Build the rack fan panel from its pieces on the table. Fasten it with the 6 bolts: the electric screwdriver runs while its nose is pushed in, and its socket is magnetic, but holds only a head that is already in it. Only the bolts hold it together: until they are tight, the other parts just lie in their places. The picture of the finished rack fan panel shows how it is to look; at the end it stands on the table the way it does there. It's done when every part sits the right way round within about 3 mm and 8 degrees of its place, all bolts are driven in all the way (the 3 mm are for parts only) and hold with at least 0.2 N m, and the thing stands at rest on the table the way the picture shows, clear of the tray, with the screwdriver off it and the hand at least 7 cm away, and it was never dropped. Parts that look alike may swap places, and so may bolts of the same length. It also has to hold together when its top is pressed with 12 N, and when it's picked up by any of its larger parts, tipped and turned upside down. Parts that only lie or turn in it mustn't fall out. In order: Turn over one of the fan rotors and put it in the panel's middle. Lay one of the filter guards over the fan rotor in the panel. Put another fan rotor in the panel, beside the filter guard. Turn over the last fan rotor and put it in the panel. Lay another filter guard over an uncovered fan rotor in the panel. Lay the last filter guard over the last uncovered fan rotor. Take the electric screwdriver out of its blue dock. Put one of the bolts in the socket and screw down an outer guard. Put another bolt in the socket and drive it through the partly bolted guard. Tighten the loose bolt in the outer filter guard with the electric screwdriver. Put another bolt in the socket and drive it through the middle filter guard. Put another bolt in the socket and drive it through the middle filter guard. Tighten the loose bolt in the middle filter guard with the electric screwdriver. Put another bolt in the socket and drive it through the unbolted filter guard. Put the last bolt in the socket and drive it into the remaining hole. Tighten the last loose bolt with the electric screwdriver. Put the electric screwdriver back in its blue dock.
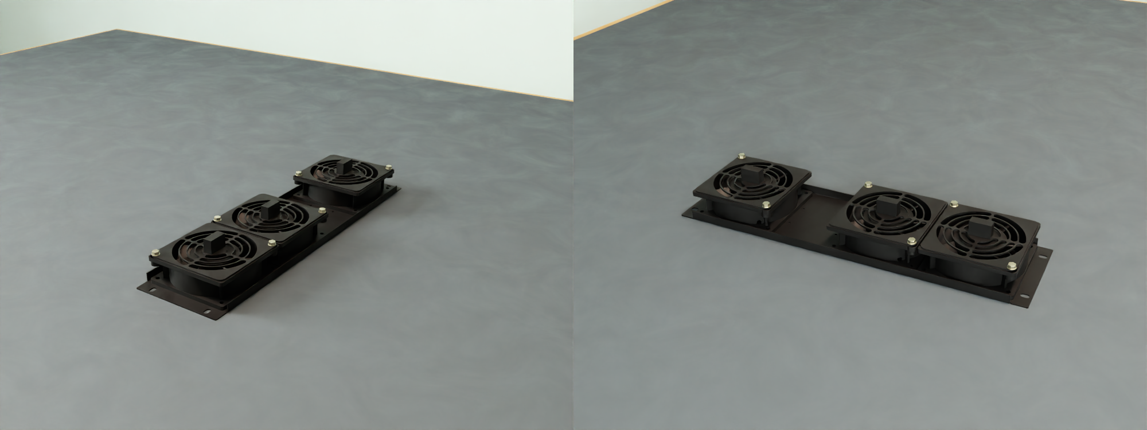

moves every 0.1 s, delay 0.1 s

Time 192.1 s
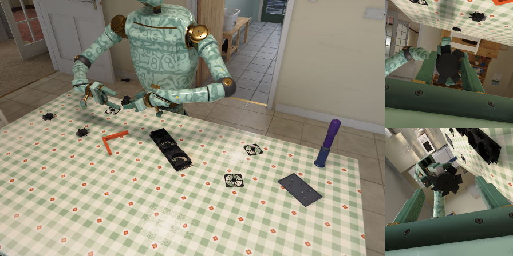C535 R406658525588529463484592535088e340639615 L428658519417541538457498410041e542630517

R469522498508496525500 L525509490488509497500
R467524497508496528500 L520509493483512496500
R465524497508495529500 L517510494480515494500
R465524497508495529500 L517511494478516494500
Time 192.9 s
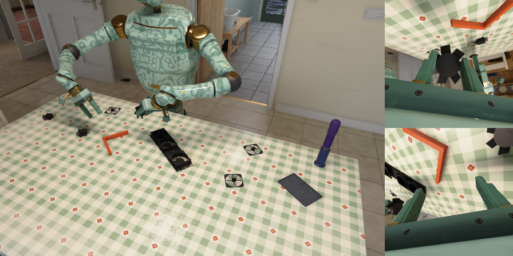C535 R375678522538592487420539545088e335621599 L445667512443575533422463449041e545622514

R466520497508495527500 L518509491478516494500
R468518497507495526500 L518510491478516494500
R474521498505496521500 L518510491478515494500
R481526499504497516500 L517509491478515495500
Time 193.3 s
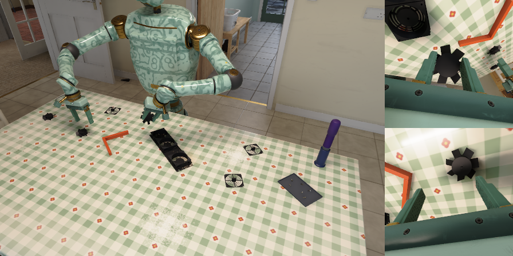C535 R362687521505600498409506542088e339618591 L453672507456588518410459483041e546620514

R489526500503499509500 L517508490478516495500
R496520501501500504500 L517508490478516494500
R500511501 L517507490478515494500
L517507490478515494500
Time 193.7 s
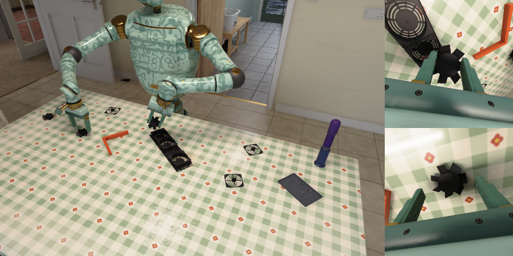C535 R360694521499600500409499542088e342622588 L459675503465594500407465514041e549619515

L516507490478515495500
L516508489478516495500
L516507489478515494500
L515506490479514495500
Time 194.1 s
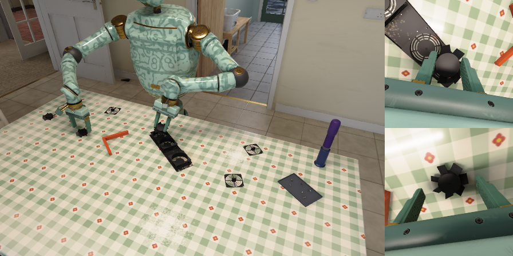C535 R360694521499600500409499542088e342622588 L467678497470592473413485547041e554620518

L513509492481513495500
L510514493484511496500
L506519495490507498500
L503523499
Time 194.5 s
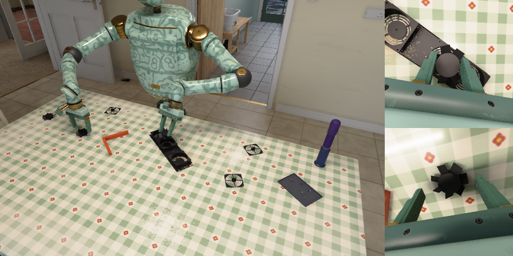C535 R360694521499600500409499542088e342622588 L471684494470587460420500560041e557622522

L501520501
L500512501
L500505501
hold
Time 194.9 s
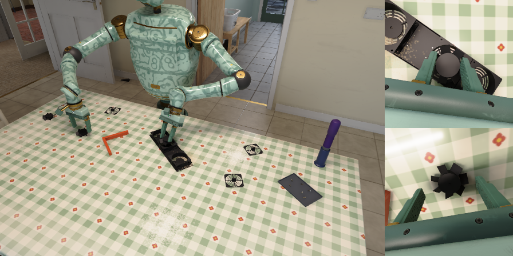C535 R360694521499600500409499542088e342622588 L471690494470587460420500560041e556625523

L501500500
hold
hold
hold
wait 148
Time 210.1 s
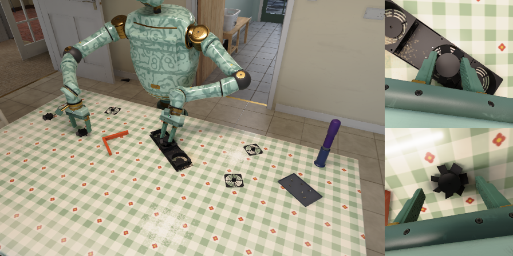C535 R360694521499600500409499541088e342622588 L471690494470587460420500560041e557625523

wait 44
R500501500 L500500500499501500500
R500505500 L499501500498503499500
R500510501 L499501500499503498500
R499514500500499500500 L499501499
R500514500 L500502499
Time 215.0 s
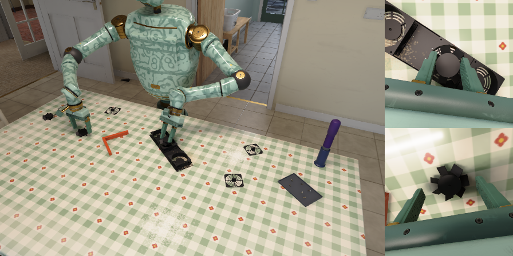C535 R360698521499600500409499541088e343624588 L471691494470587460422502563041e556625522

R500510501 L501502501
R500505501500500500477
L500500502
L499500501
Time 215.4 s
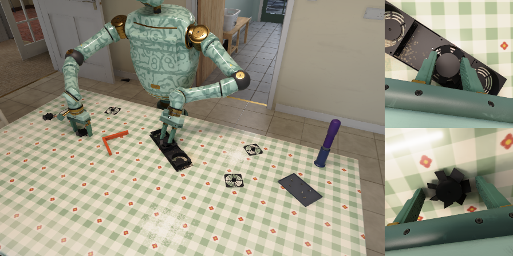C535 R360701521499600500409499541071e344625588 L471691494470587460422502563041e556625523

L499500500
L500500499
R500499500500500500496 L501500499
L502501500
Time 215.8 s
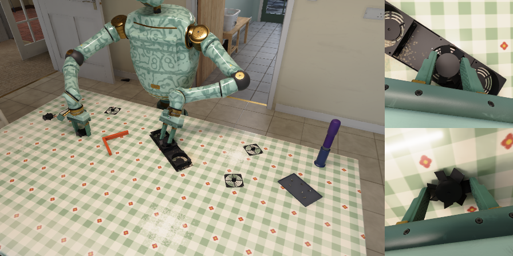C535 R360701521499600500409499541069e344625588 L471692494470587460422502563041e556625522

L501502501
L499503501
L499505501
L500506500
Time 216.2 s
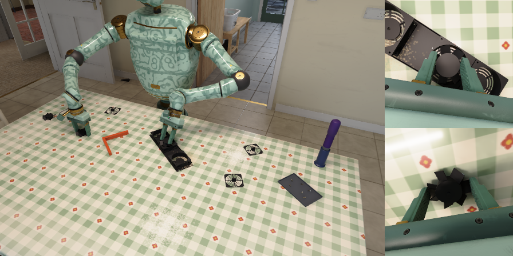C535 R360701521499600500409499541069e344625588 L471693494470587460422502563041e556626523

L500504500
L500502500
hold
hold
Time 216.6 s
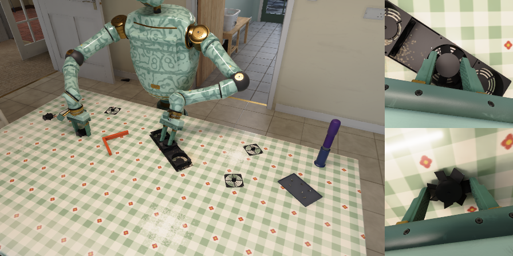C535 R360701521499600500409499541069e344625588 L471695494470587460422502563041e555627523

L500500500
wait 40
L500500501
L501501502
L501501503
L500502501
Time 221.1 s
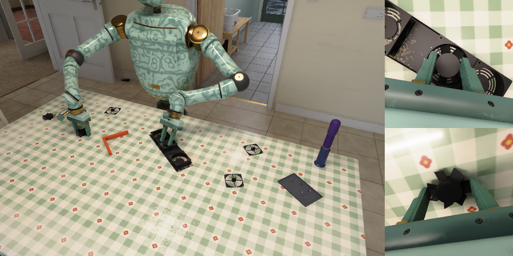C535 R360701521499600500409499541069e344625588 L471695494470586460422502563041e555627523

L499503499500500500500
L501503500
L503502501
L501502501
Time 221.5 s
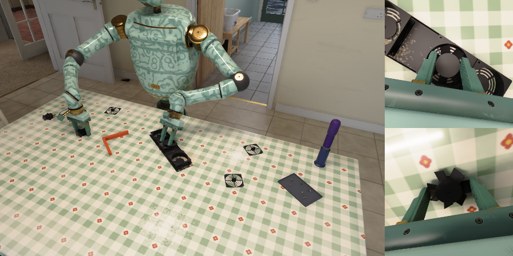C535 R360701521499600500409500541069e344625588 L471695494469586459422502563041e556627523

L498502500
L500501500
L502501500
L501501501
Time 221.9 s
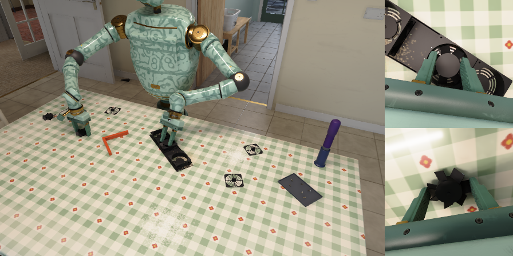C535 R360701521499600500409499541069e344625588 L471695494469586460422502563041e556627523

L499502501
L500502500
L501502499
L501502500
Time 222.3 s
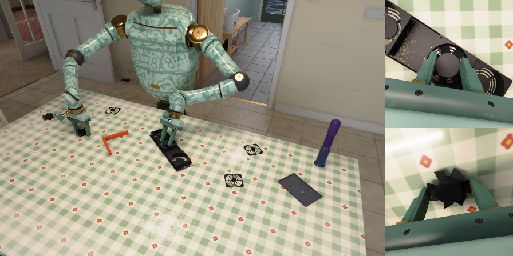C535 R360701521499600500409499541069e344625588 L471695494469586460422502563041e556627523

L500501501
hold
L500502500
L500501501
L500501502
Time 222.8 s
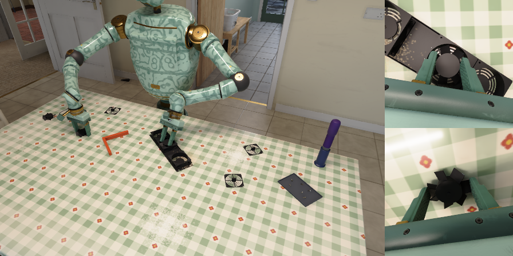C535 R360701521499600500409499541069e344625588 L471695494470586460422502563041e555627523

L500501501
L500502500
hold
L500501501
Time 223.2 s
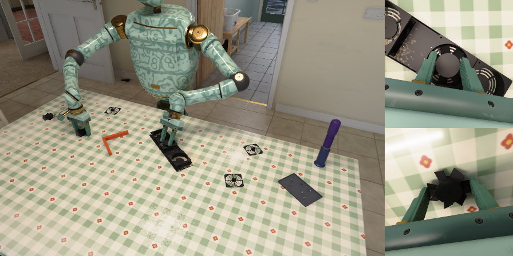C535 R360701521499600500409499541069e344625588 L471695494470586460422502563041e555627523

hold
hold
hold
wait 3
Le502506504
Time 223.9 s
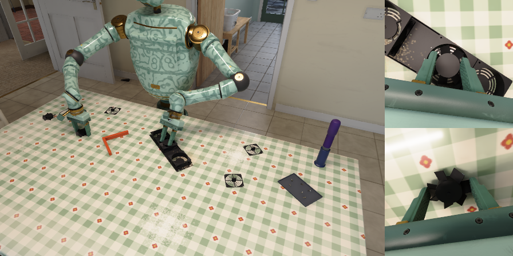C535 R360701521499600500409499541069e344625588 L471695494470586460422502563041e555627523

hold
hold
hold
hold
hold
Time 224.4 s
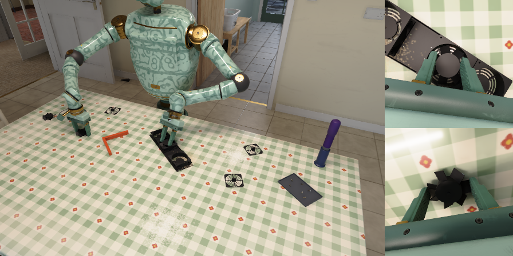C535 R360701521499600500409499541069e344626588 L471695494470586460422502563041e556628524

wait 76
L500501500499501501500
L500501498497501503500
L501501499497501503500
L502500501498500502500
L501499501
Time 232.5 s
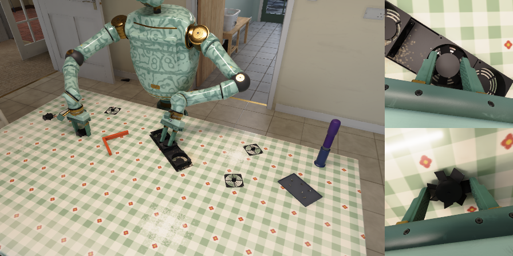C535 R360701521499600500409499541069e344626588 L471696494466584457423501564041e557629525

L498500500
L498501499
L501501500
L501502501
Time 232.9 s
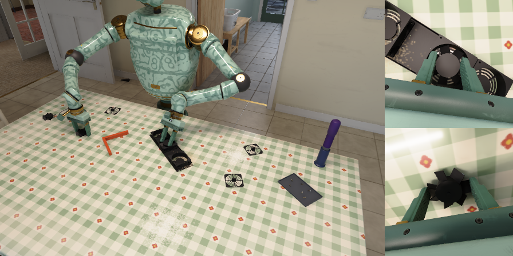C535 R360701521499600500409499541069e344626588 L471696494466584457423501563041e557629525

L498502501
hold
L501502500
L501501500
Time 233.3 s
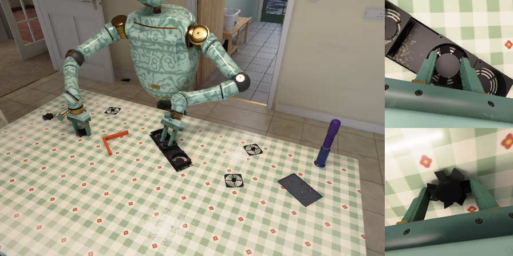C535 R360701521499600500409499541069e344626588 L471696494466583456423502563040e557629526

L499501501
L499501501
L500501499
L501501500
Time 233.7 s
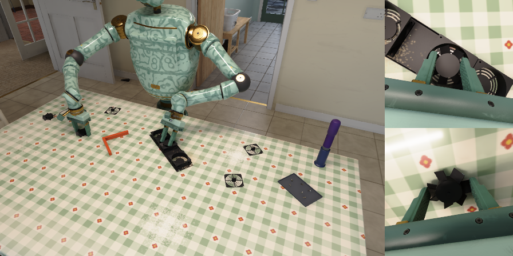C535 R360701521499600500409499541069e344626588 L471696494466584457423502563040e557629525

L500501501
hold
L500501499
hold
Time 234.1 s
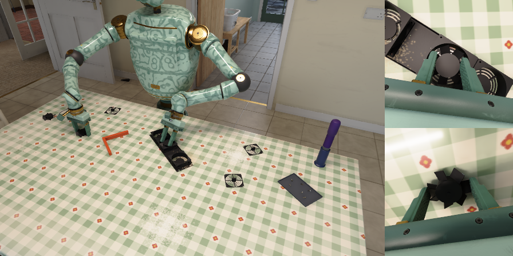C535 R360701521499600500409499541069e344626588 L471696494466584457423502564040e557629525

L500501500
hold
hold
hold
hold
L500502500
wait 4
Le501506504
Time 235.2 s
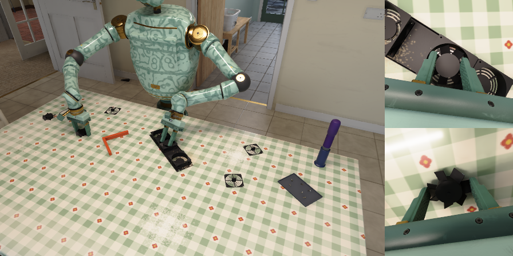C535 R360701521499600500409499541069e344626588 L471696494466583457423502564040e557629526

Re499497499
hold
hold
hold
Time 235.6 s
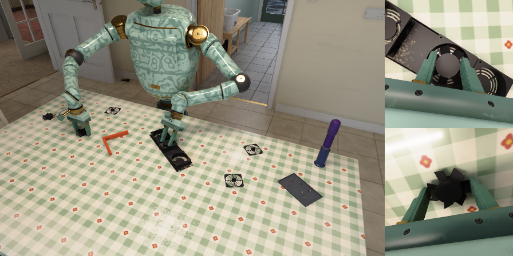C535 R360701521499600500409499541069e344625588 L471696494466583457423502563040e558630526

hold
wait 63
L500501500500500500514
L500501500500500500504
hold
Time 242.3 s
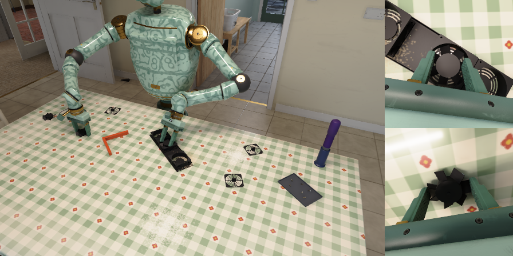C535 R360701521499600500409499541069e344625588 L471696494466583456423502563045e558630527

hold
L500500501
hold
hold
hold
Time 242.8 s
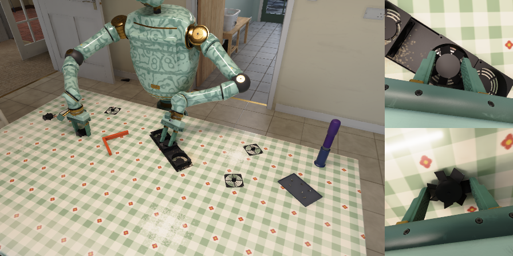C535 R360701521499600500409499541069e344625588 L471696494466583456423502563044e558630527

L500496501
L500491501
L500481500
L501470500
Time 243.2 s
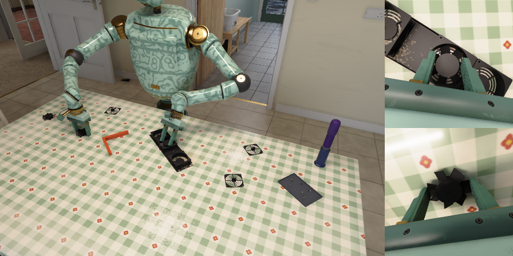C535 R360701521499600500409499541069e344625588 L471694494466584457423502563044e558629526

L508469499503496501500
L519477500508489501500
L529488499511482502500
L535496499514478503500
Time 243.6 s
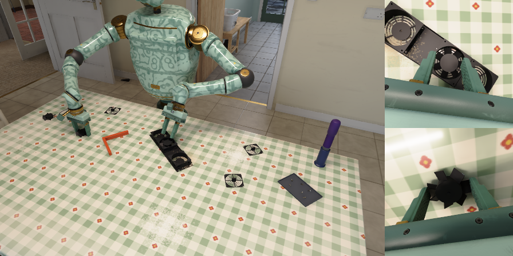C535 R360701521499600500409499541069e344625588 L476682494469586459416496555044e564621527

L539501499515476503482
L540502499515475502500
L540503499514475502500
L539502499513475502500
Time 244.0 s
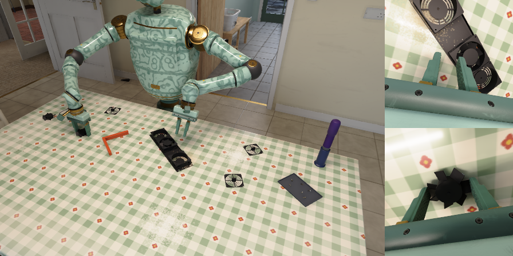C535 R360701521499600500409500541069e344625588 L495683494480593471402483513026e572612532

L540502500512474501500
L539502500512474501500
L540502500511473501500
L540502499510473500500
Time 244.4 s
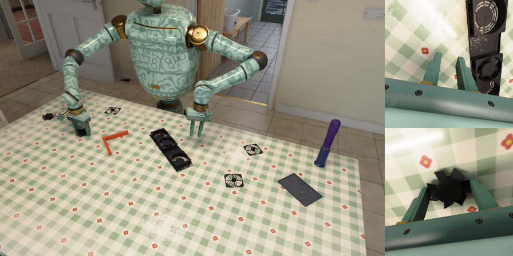C535 R360701521499600500409500541069e344625588 L510684494486597480405482476026e577604538

L540502499509473500500
L540502498508473500500
L540502498507473499500
L540502499506473499500
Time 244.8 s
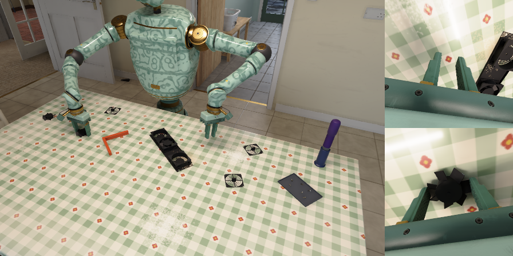C535 R360701521499600500409499541069e344625588 L528685494492599489423487437026e581598542

L540502499506472499500
L540502499505472499500
L541502498504472499500
L541501498504472499500
